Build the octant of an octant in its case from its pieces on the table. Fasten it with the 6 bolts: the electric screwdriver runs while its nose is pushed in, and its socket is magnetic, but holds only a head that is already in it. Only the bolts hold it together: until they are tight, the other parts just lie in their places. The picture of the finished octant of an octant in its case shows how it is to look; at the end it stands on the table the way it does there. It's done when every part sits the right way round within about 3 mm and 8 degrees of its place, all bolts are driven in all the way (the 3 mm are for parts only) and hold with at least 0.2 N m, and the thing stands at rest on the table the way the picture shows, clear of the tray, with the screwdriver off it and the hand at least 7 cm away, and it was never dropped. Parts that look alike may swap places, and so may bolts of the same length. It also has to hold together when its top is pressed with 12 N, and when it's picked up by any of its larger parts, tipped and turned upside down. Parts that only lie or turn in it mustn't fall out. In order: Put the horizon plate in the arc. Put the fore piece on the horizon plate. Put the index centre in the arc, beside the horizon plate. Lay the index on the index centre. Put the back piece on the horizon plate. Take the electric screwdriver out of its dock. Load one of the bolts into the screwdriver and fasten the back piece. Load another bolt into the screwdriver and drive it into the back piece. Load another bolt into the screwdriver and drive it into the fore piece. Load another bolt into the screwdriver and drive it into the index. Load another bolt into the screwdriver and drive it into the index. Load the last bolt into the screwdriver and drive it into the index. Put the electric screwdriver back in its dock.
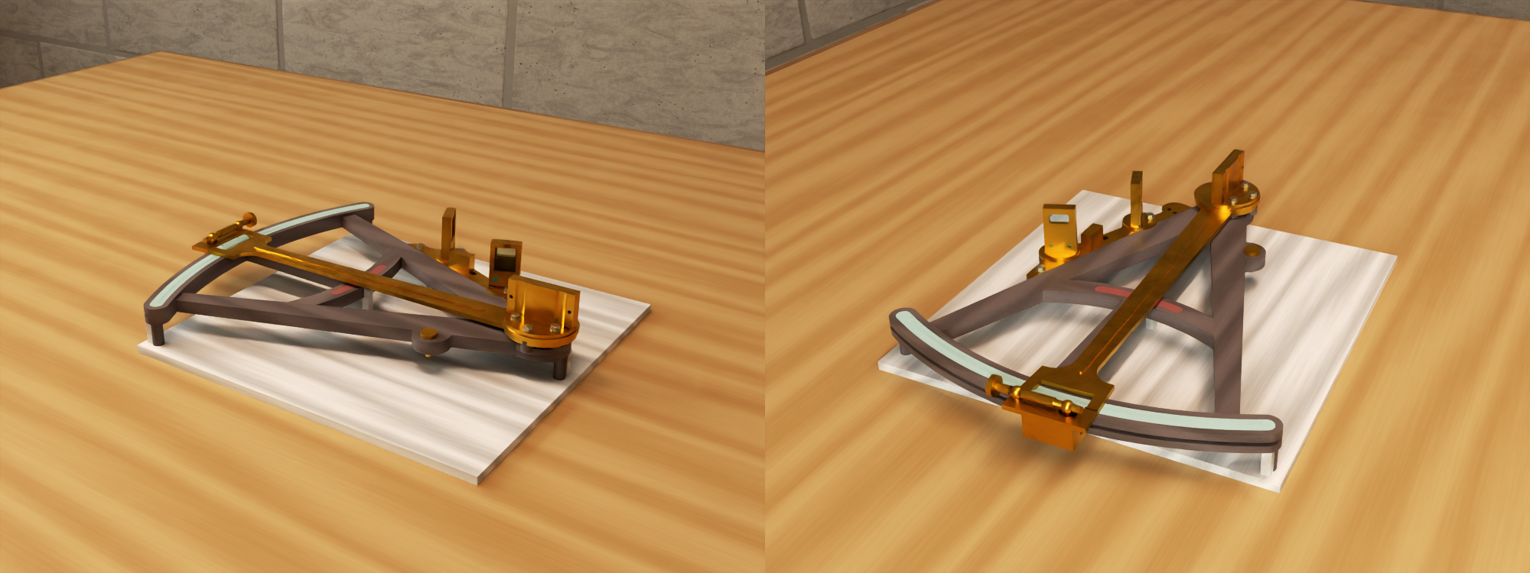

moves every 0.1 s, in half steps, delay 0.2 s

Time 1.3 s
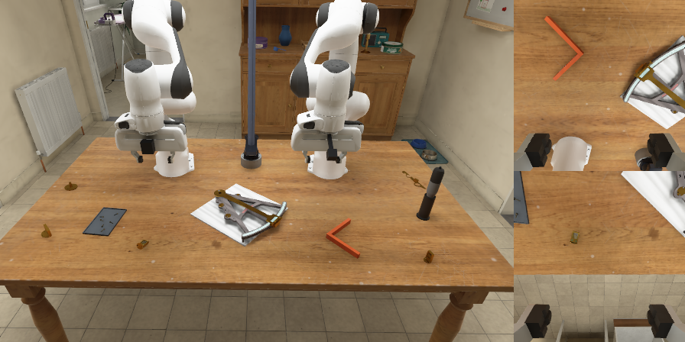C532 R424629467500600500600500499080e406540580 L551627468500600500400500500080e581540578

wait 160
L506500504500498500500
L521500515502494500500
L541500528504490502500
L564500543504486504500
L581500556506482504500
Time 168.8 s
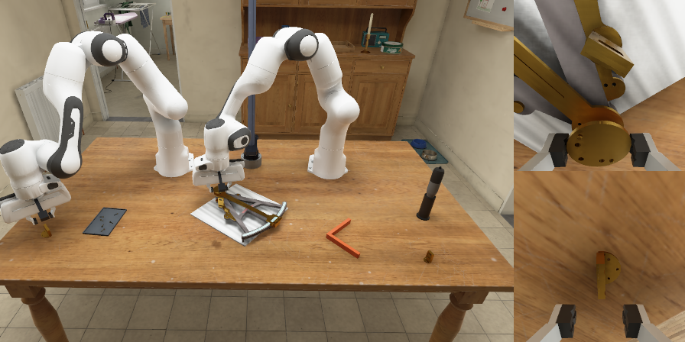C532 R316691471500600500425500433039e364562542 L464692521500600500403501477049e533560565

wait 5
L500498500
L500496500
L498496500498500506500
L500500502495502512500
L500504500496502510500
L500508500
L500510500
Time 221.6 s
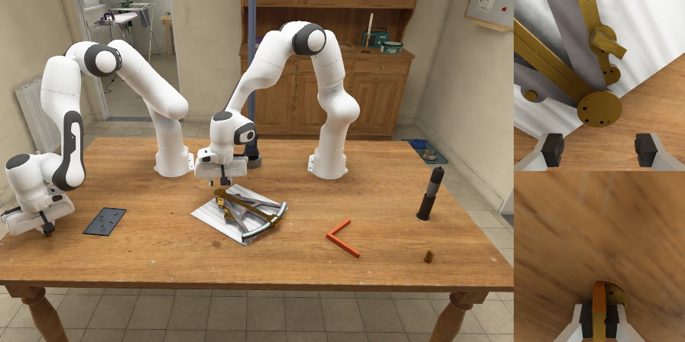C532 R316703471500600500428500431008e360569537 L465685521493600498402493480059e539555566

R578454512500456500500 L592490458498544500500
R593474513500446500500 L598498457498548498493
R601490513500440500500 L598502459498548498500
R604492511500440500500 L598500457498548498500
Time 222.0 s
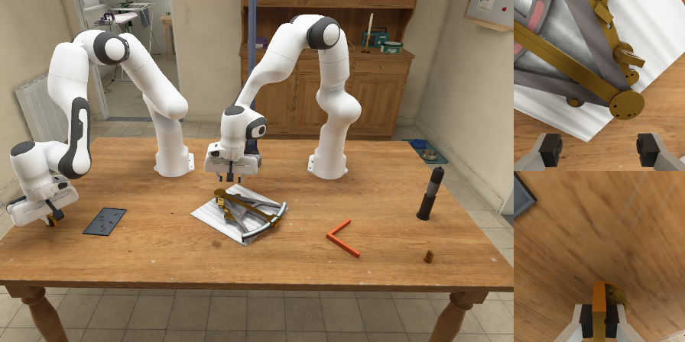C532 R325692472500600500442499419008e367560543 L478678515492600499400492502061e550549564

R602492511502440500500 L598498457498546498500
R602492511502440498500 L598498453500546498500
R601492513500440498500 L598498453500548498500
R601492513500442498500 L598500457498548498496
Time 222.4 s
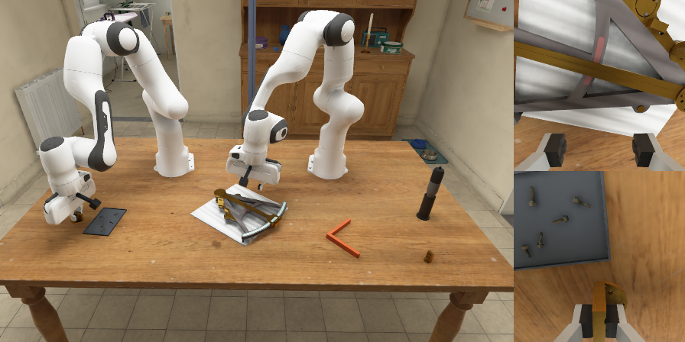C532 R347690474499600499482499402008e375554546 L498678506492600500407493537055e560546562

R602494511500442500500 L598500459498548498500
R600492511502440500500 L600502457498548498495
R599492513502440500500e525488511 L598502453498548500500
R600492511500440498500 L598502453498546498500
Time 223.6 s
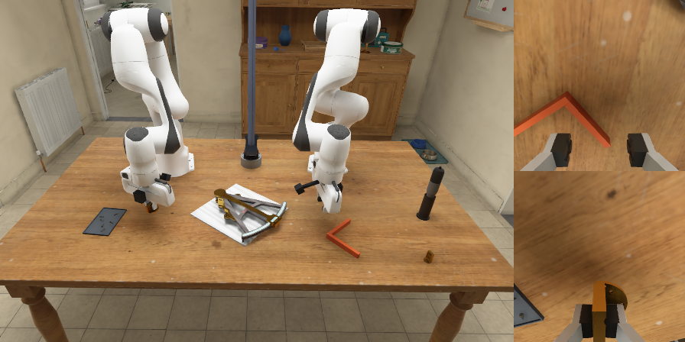C532 R410685484500600500592500460008e397545554 L561679479495600502490497600046e576544556

R590492546500440500500 L598500457498548498500e503510472
R590492552500442500500 L598502457498546498496
R585492558500442498500 L596502455496548498500
R581492564502440500500 L598504455498548500496
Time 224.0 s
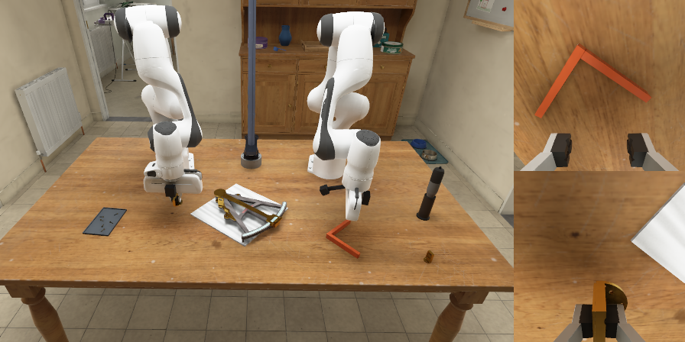C532 R430684493499600500600501504008e408543559 L582679470497600503526498596046e578546550

R581494570502440500500 L598502457498548500500
R581492572500440500500 L600498457496546498500
R577496572500442500500 L598496457496546498500
R573504568500446500500 L600500457498548498500
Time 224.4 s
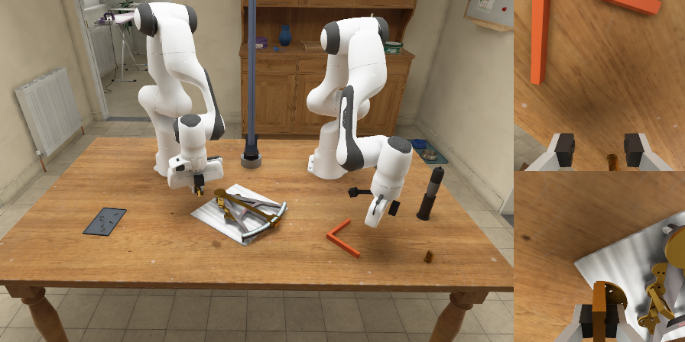C532 R447682506500600500589500546008e420542572 L602680460498600503559499581041e581550542

R552516551502460500500 L586502464498540500500e520524465
R527520525502480500500 L561500473498528500503
R512520507502492498500 L543498478498522500500
R512516499500496498500 L539500482498518498500
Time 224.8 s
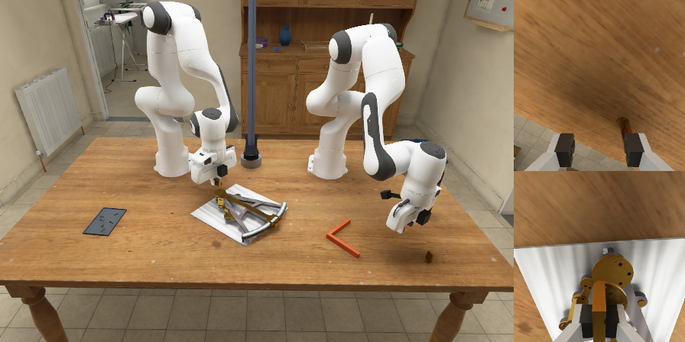C532 R462683520499600499565501576008e423542578 L623679452499600502583500556041e586555534

R510522500500496498500e460508412 L539502482498518498494
R504528504 L551512474498524500500
R498538506 L568524467498534500500
R496530502 L557538475500528500504
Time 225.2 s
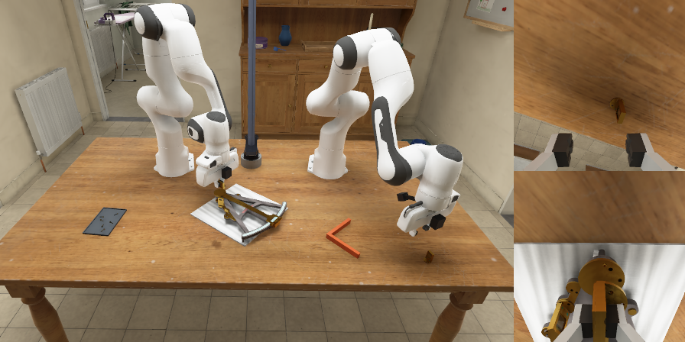C532 R464686520499600499561501579008e418543565 L631679447500600501590500543044e589557530

L531544487498514500500
L506534494
L500516500
hold
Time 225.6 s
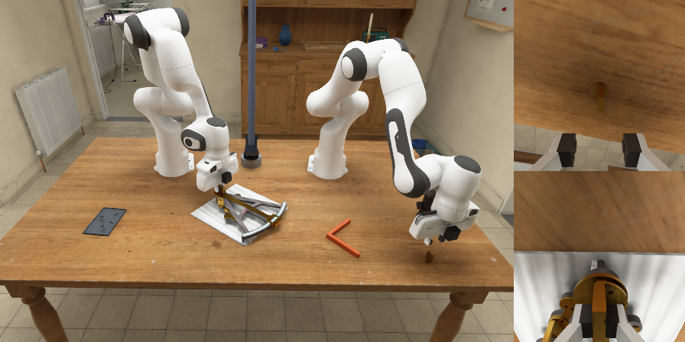C532 R464692521500600499561501579008e415546553 L642686442500600501597500525038e595564523

hold
L500500500
hold
hold
R500500500
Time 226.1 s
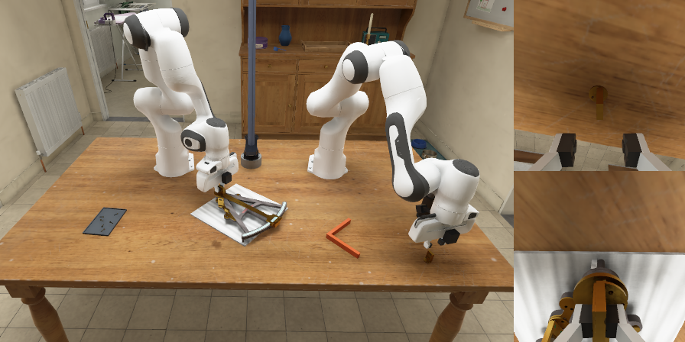C532 R464692521500600500561500579008e415546552 L642688442500600500597500526038e595565522

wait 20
R502500500
R504502500500498500500
hold
R502504500
hold
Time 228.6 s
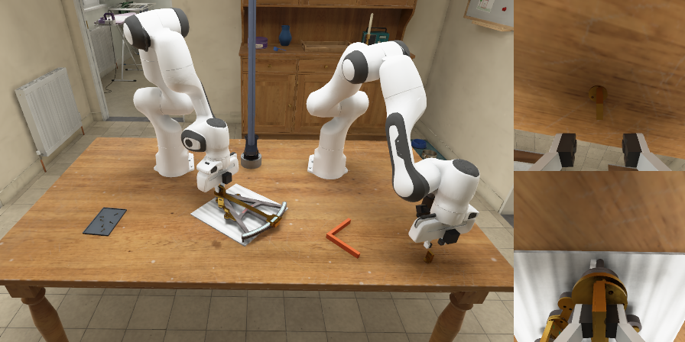C532 R464692521500600500560500580008e415546552 L642688442500600500597500526038e595565522

R500504500
R502502502
hold
R500502502500500498500
R498504500
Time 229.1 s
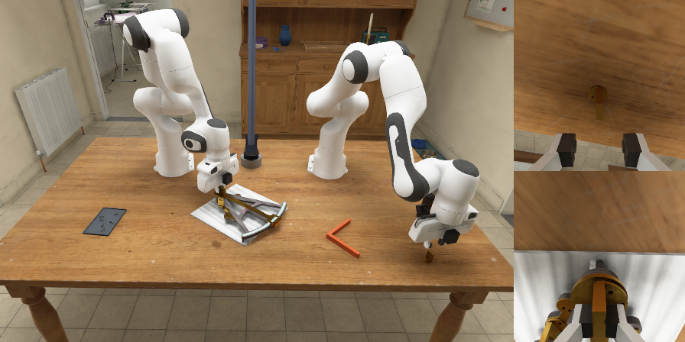C532 R464693521500600500560500580008e415547551 L642688442500600500597500526038e595565522

R498504502
R498502502
R500502502
R502502500
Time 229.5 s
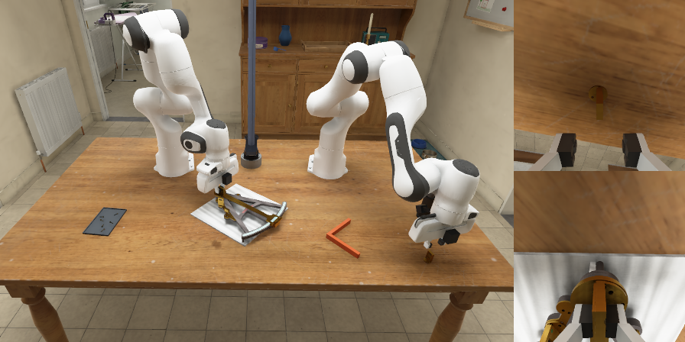C532 R464693521500600500560500580008e415547550 L642688442500600500597500526038e595565522

hold
hold
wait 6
R502500500500500500510
hold
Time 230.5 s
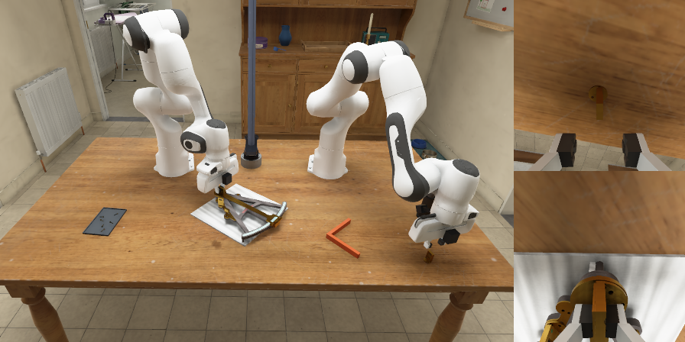C532 R464693521500600500560500580008e415547550 L642688442500600500597500526038e595565522

hold
hold
R500496500
R500484500
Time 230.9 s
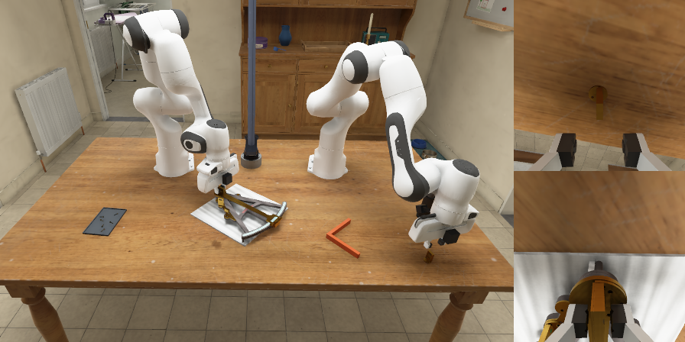C532 R464693521500600500560500580018e415547550 L642688442500600500597500526038e595565522

R500474500
R500474500
R500478500
R500478498
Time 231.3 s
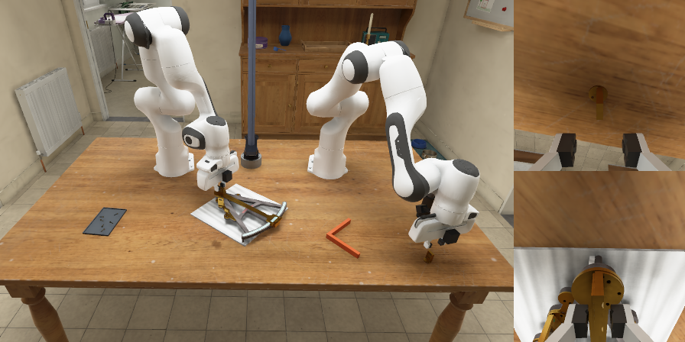C532 R465690521501600500560500580018e415545555 L642688442500600500597500526038e595565522

R498480500
R498482502500500502500
R500484504
R502488502e516500541
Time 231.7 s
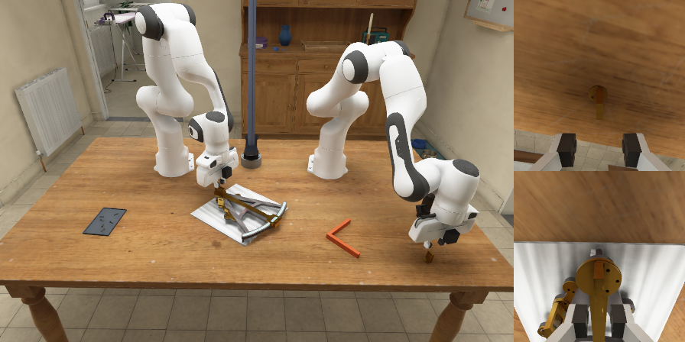C532 R464686521501600500560499580018e419543568 L642688442500600500597500526038e595565522

hold
hold
hold
hold
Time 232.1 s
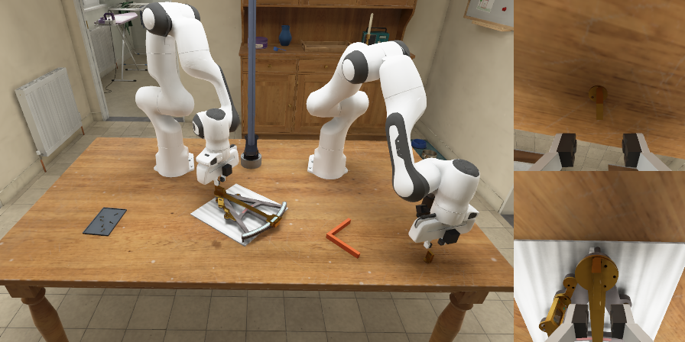C532 R465684522500600500560500580018e423543576 L642688442500600500597500526038e595565522

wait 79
L500506500500500500489
L500520500
L498538500502500500483e517518487
L498550502e527522485
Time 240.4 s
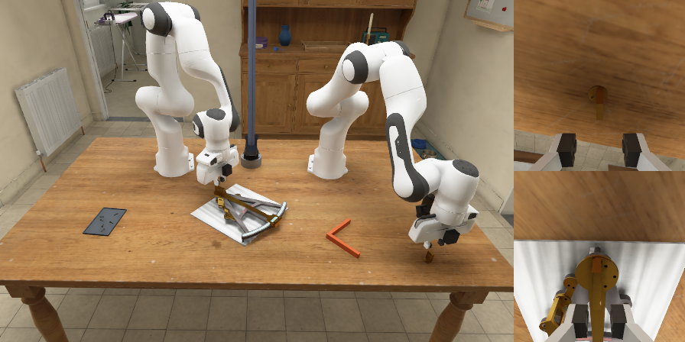C532 R465684522500600500560500580018e423543576 L642689442500600500597500526036e595566522

L500550502
L500538500
L500524498498500500500
hold
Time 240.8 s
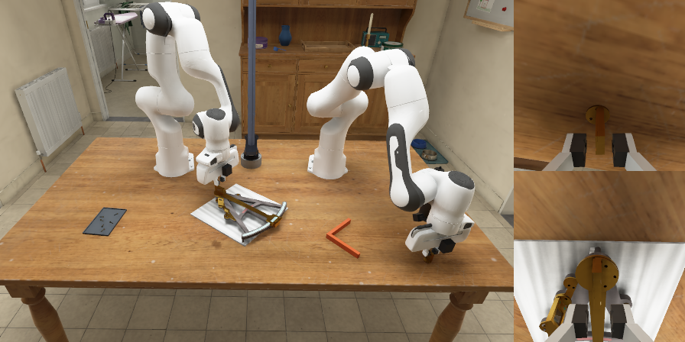C532 R465684522500600500560500580018e423543576 L642699443500600501597500526021e599570519

hold
hold
hold
hold
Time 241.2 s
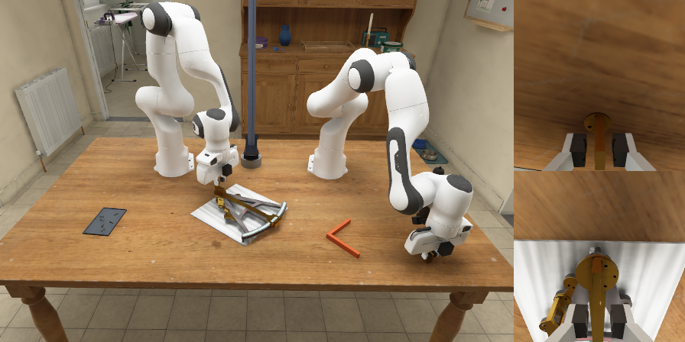C532 R465684522500600500560500580018e423543576 L642701442500600500597500526021e600572517

hold
L500500500500500500485
hold
hold
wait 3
